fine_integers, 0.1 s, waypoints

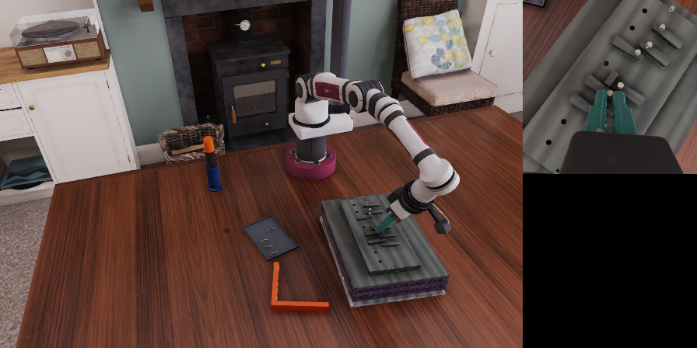R 455 21 875, -43 -17 -89, -39 92 1, 6. Camera 1127 -416 1604, -79 17 -59, 25 97 -5
45520,2100,87482,5415,-26138,1142,607

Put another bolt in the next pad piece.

45527,2105,87271,5431,-26145,1148,0
